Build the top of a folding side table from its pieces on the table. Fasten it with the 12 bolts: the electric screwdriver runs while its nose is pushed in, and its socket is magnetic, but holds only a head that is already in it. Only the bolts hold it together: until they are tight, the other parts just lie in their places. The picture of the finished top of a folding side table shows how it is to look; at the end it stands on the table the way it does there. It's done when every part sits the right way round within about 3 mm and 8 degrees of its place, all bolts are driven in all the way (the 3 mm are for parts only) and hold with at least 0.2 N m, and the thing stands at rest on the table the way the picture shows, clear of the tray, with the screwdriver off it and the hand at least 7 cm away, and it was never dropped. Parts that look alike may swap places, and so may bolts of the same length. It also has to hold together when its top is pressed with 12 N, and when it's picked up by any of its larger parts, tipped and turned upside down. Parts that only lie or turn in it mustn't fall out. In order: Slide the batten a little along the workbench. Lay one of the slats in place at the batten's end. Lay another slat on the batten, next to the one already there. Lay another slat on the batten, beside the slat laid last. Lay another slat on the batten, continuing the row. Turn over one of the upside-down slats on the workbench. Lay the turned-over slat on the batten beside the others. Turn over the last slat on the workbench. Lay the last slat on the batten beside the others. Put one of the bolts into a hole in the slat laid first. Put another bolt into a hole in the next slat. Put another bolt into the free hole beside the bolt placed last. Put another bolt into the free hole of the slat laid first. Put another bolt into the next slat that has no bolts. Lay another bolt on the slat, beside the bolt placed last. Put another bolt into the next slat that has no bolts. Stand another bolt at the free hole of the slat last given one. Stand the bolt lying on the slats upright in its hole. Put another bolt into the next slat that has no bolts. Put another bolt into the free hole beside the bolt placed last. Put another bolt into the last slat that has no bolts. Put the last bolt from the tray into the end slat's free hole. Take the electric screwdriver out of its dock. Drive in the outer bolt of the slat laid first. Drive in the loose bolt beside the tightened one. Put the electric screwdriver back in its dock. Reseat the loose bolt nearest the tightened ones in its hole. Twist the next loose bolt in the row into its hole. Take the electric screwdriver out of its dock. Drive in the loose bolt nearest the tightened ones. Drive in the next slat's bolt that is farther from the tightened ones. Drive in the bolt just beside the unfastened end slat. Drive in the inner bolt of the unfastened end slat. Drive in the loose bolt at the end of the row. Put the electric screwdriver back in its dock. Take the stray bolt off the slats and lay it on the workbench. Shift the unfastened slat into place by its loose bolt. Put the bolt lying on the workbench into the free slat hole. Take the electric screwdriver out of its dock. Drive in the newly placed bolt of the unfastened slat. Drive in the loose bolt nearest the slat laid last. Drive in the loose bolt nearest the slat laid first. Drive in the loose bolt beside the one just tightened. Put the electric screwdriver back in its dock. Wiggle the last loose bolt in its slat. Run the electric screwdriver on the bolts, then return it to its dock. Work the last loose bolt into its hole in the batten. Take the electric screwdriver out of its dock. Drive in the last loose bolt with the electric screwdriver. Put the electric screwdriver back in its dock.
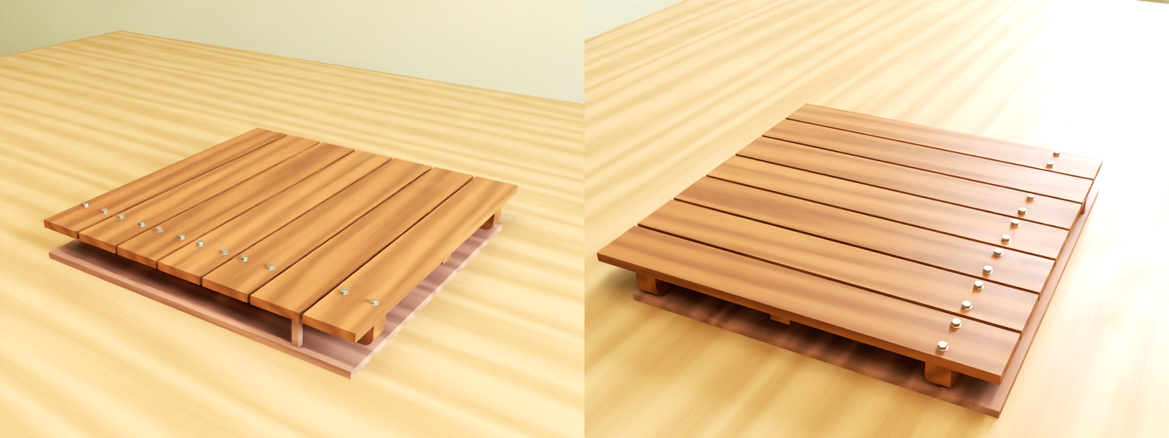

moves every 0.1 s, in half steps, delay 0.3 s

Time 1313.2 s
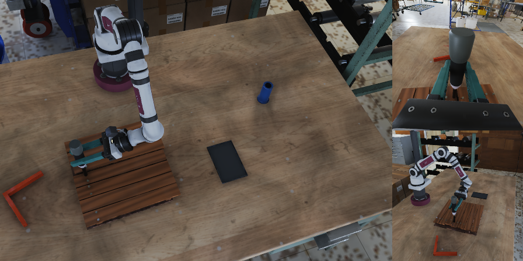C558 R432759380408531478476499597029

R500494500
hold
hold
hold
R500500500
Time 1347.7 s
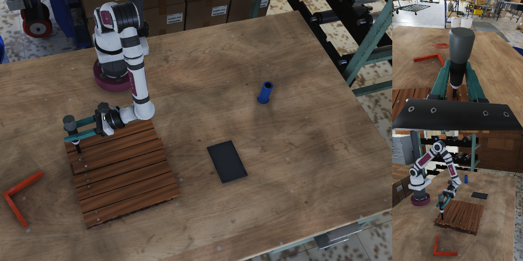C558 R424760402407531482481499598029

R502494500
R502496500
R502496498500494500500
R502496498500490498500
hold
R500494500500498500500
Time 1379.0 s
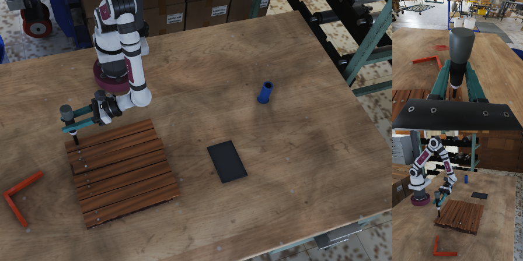C558 R421755408408532479477500597029

R497506507
R500508502
R500508500
R500506500
R500506500
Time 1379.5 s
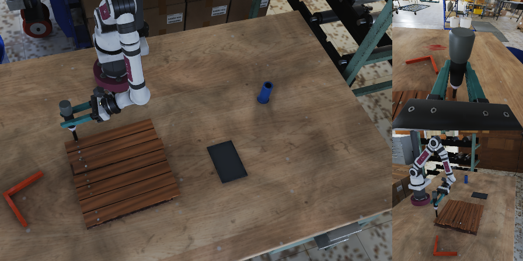C558 R420756412407532482481500598029

R500506500
R502506500
R502506500
R502506500
hold
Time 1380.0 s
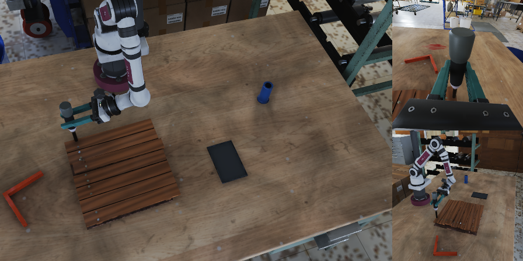C558 R420758412407531482481500598029

R500504500
hold
hold
R502504498
hold
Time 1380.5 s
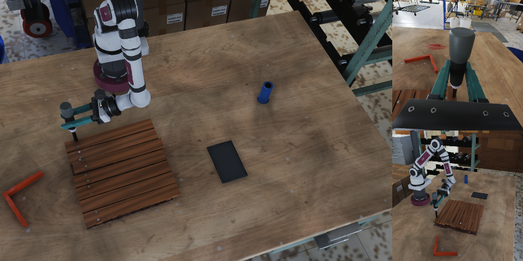C558 R420758412407531482481500598029

R500504500500500498500
R500504500
hold
R502504500
hold
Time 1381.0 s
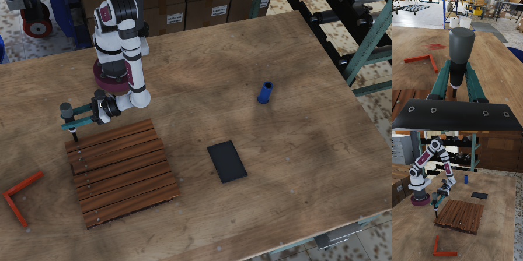C558 R420759412407531482481499598029

R500504500
hold
R500504500
hold
hold
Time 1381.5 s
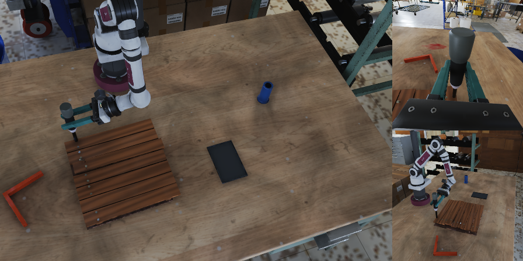C558 R420759412407531482481499598029

hold
hold
R500504500
hold
hold
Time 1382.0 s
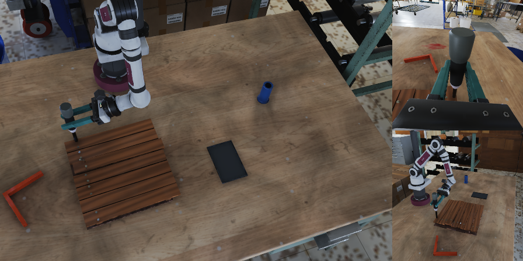C558 R420759412407531482481499598029

R500504500
hold
R500504498
hold
hold
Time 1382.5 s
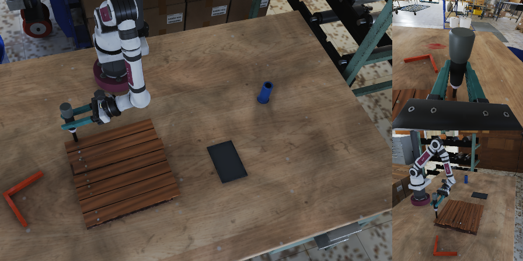C558 R420759412407531482481499598029

R500504500
hold
hold
hold
R500504498
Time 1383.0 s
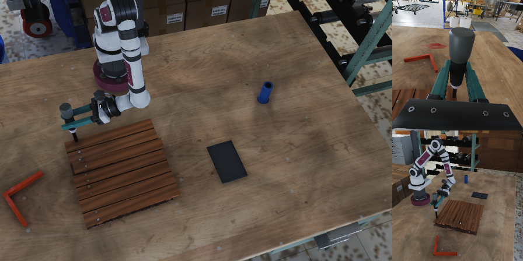C558 R420759412407531482481499598029

hold
R500504500
hold
R500504500
hold
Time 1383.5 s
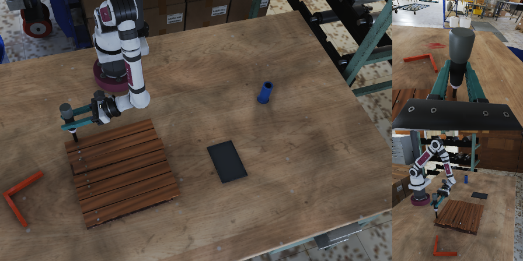C558 R420759412407531482481499598029

hold
R500504498
hold
R500504500
R500504500
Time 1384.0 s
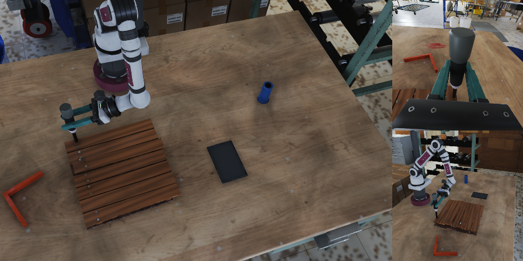C558 R420760412407531482481499598029

hold
R500504500
hold
hold
hold
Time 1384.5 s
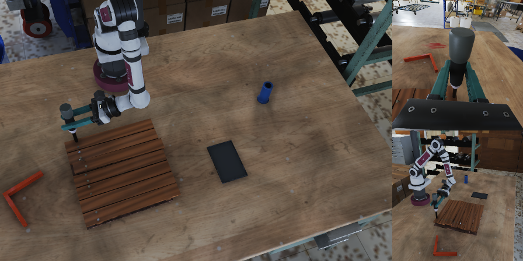C558 R420760412407531482481499598029

hold
hold
hold
hold
hold
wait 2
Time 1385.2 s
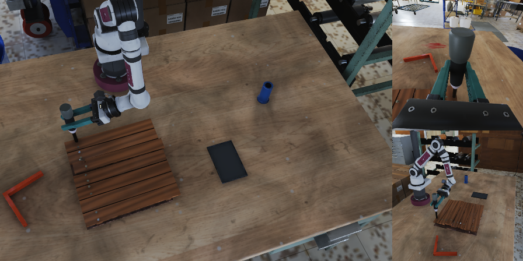C558 R420760412407531482481499598029

hold
hold
hold
hold
hold
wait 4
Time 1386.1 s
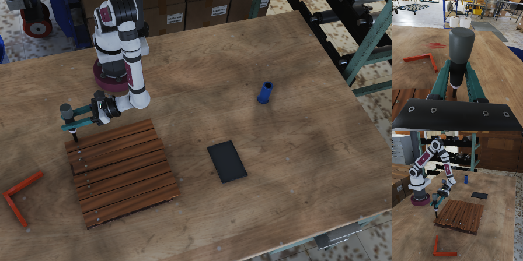C558 R420760412407531482481499598029

hold
hold
hold
hold
hold
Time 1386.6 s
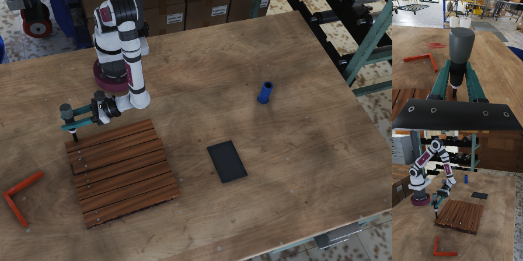C558 R420760412407531482481499598029

hold
hold
hold
hold
hold
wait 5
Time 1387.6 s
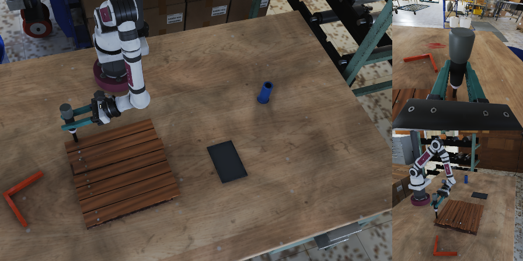C558 R420760412407531482481499598029

hold
hold
hold
hold
hold
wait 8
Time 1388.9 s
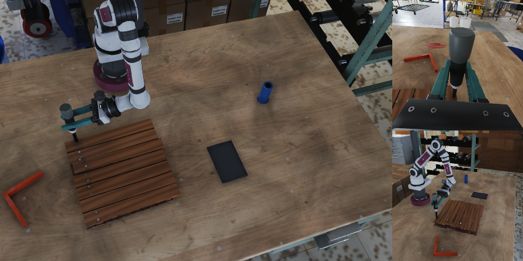C558 R420760412407531482481499598029

hold
hold
hold
hold
hold
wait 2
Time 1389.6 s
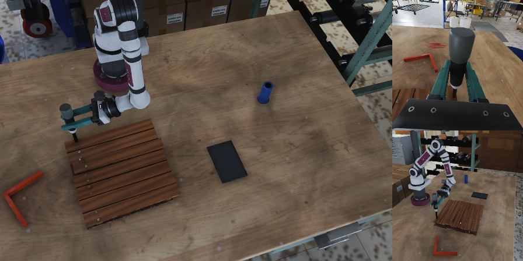C558 R420760412407531482481499598029

hold
hold
hold
hold
hold
hold
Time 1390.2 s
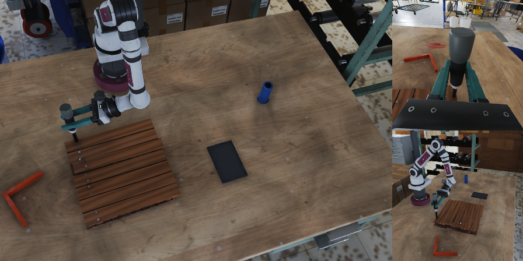C558 R420760412407531482481499598029

hold
hold
hold
hold
hold
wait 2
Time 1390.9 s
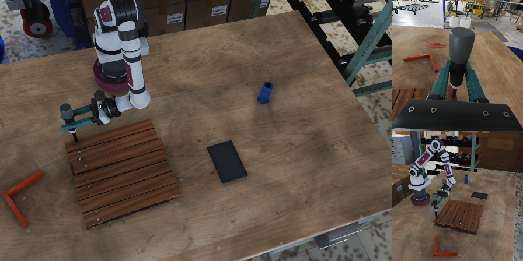C558 R420760412407531482481499598029

hold
R500498500
R500494500
R500496500
R500498498500498498500
R502498498500494500500
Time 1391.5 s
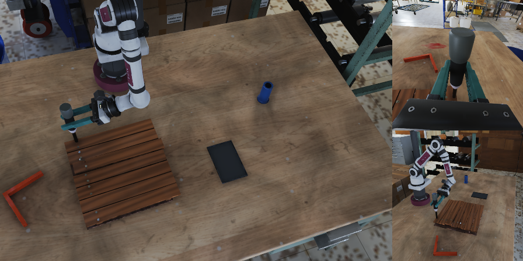C558 R420759412407531482481499598029

R502498498500492500500
R502496500
R500494500
R502494500
R500496500498498500500
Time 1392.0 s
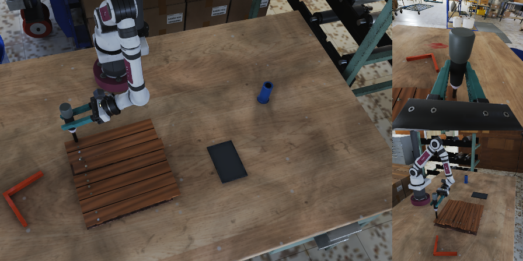C558 R420759412408531478477499597029

R500498500
R500498500500500500500
hold
hold
hold
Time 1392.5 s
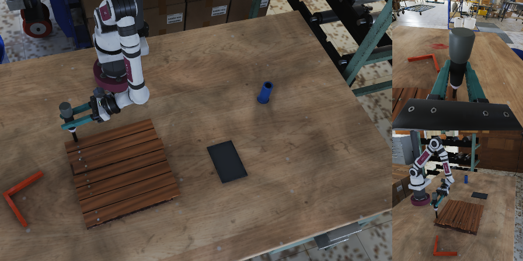C558 R420758412408531477476500597029

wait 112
R500494500
R500486500
R504478497500498500500
R509472492500496500500
R521468480500492500500
R535466469500486500500
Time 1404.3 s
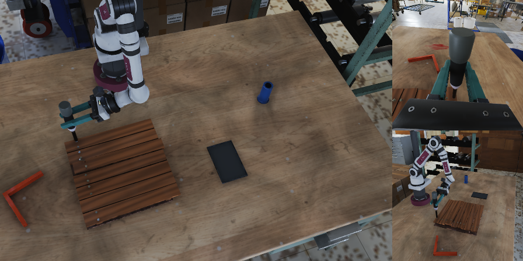C558 R420756411408532477476500597029

R556468459498478502500
R571474453498472502500
R582478449500468500500
R592482449500466500500
R601484453500466500500
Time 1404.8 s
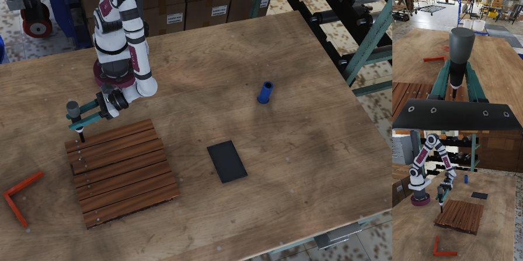C558 R432747403413531463461500592029

R604486459500466500500
R605486465500464498500
R608486470500466498500
R610488478500466500500
R609488486500466500500
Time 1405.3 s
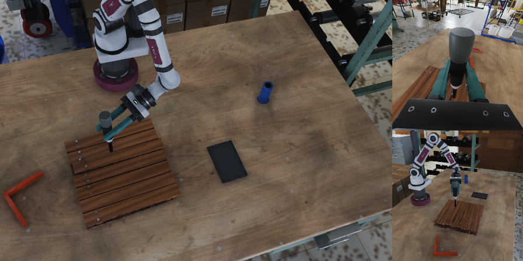C558 R459743391428532438434500575029

R610488492500468500500
R611488496500468500500
R613490504500468500500
R614492510500468498500
R611494517500470500500
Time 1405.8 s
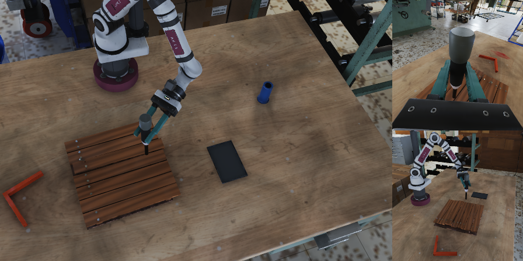C558 R489740389449531420415499553029

R609494521500470500500
R611492527500470500500
R608492533500470500500
R604494538500470498500
R603494542502470498500
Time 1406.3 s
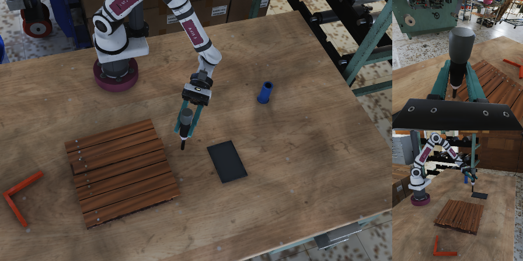C558 R519738394473531409404499528029

R600496547502472500500
R597496552500472500500
R596496558500472500500
R595496562500472500500
R592496569500472500500
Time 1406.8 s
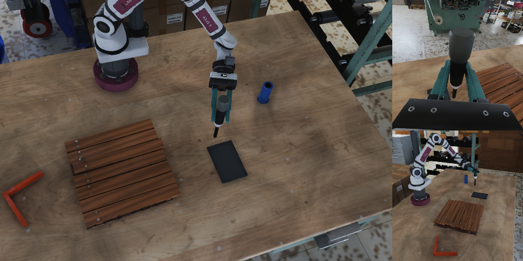C558 R546736407497532405400499503029

R588498571500472500500
R585498576500472498500
R579498579500472498500
R576498582500474500500
R572498584502474500500
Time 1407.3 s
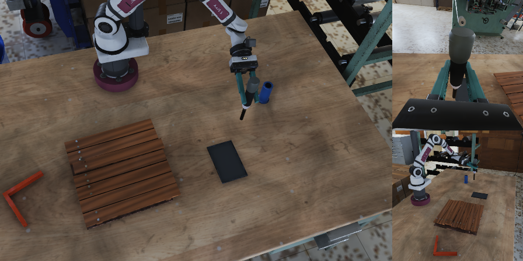C558 R570736426520531407402499478029

R569498589502474500500
R563498592500474500500
R557500591500476500500
R552506586500478500500
R542514574500480500500
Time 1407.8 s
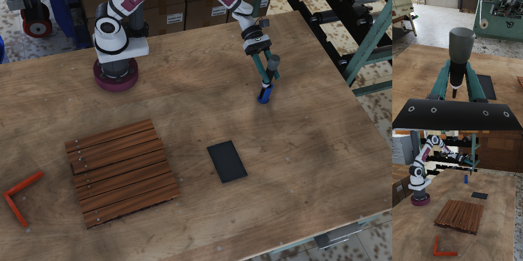C558 R588735449541532414410499457029

R533524561500484500500
R522536541502488500500
R513546524
R506552511500496500500
R503556504
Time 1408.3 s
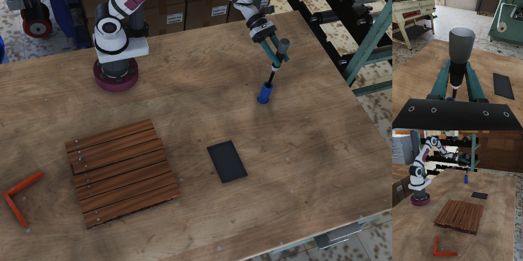C558 R598740467554532422418500443029

R500556500
R500556498
R500550498
R498544500
R498538502
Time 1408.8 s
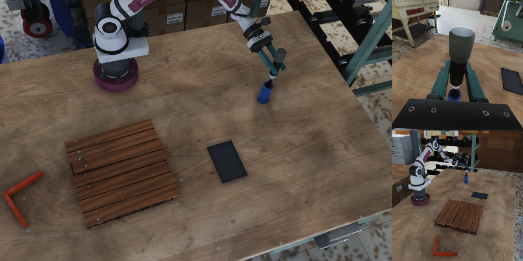C558 R599755469555531423419500442029

R500530502
R500520500
R500514500
R500508500
R498504502
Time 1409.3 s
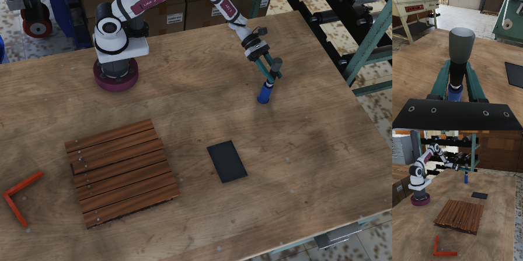C558 R599765469555532423419500442029

hold
R500500500
hold
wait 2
R500500500500500500523
hold
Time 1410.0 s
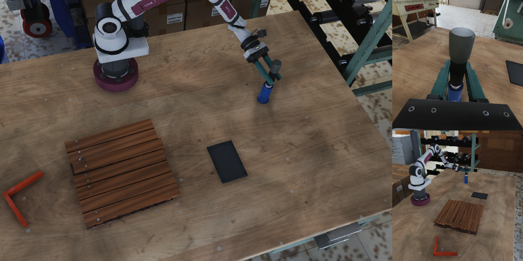C558 R599766469555532423419500442029

hold
hold
R500500500
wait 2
R497498505
R494496511
R487492519
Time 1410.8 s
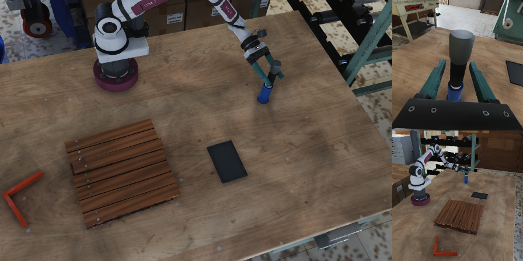C558 R599766469555532423419500442052

R482490524500500500504
R477486533
R474480537500502500508
R471474540
R469470542500500500510
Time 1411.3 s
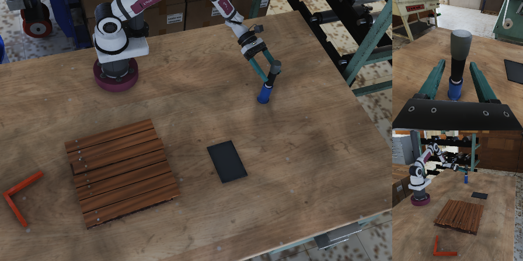C558 R595764474555532423419500442056

R471466540
R472462538500502500507
R475464531
R480470526
R487478519
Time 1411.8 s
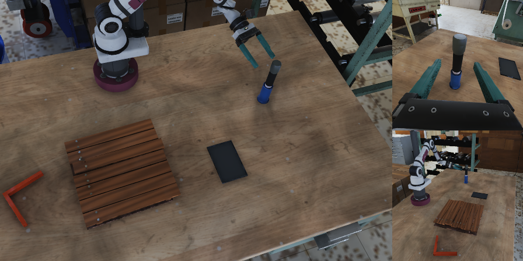C558 R586755485555532423419500442079

R492486510
R495494505
hold
hold
hold
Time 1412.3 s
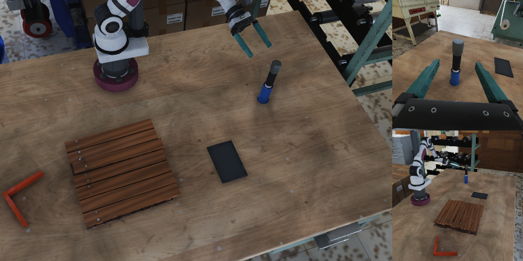C558 R583750490555532423418500442079

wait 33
R497498496
R494498489500502502500
R483496475502506502500
R472496458504512501500
R459496444507516503497
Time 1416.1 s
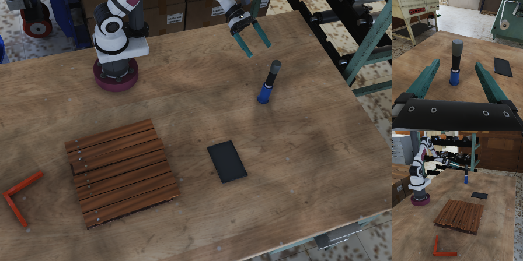C558 R582750489554532422418500443079

R446498428507522505507
R436500418509526504504
R429502413511530502500
R427504412513534502504
R424508414513538502500
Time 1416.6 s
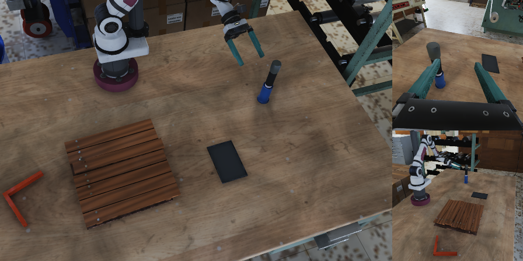C558 R570749472541538417410501456076

R420510417512538500496
R417512422514540498500
R414512428514542498497
R409514433514542498500
R405514438515544495496
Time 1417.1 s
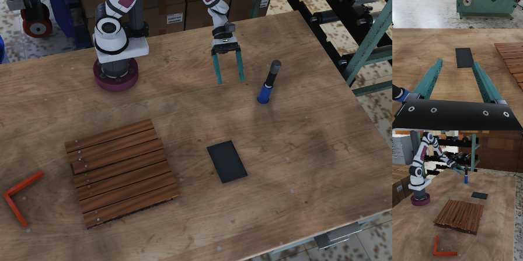C558 R548752447510550414400505492063

R402516442515546493500
R399518447515548491496
R398520453515550491500
R395520460514554489495
R396520466512556488500
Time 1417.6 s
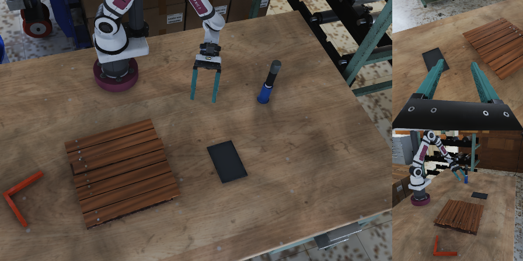C558 R525756432483561423405509529055

R398520474512556488495
R401522481512556486500
R408520488511558484496
R415520493509558484500
R420520498507558482495
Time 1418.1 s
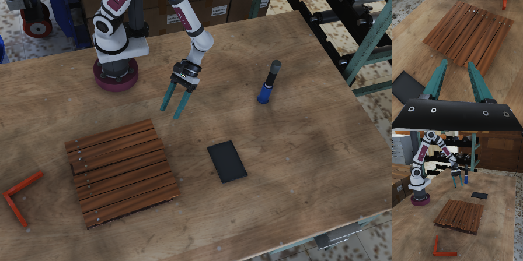C558 R495762423457575450436513576041

R427518501505558483500
R433516500505558483496
R439516499503558481500
R445516500501558482497
R449516499501558482500
